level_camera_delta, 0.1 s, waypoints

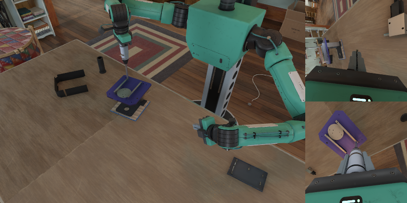R -152 585 933, 0 100 1, -48 0 88, 36. L 183 765 608, -36 60 71, 24 80 -55, 2. Base. Camera 883, -1 70 71, 100 2 0

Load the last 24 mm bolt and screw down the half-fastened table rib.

R500505500499500501490 L475493519524480480498 B500500500
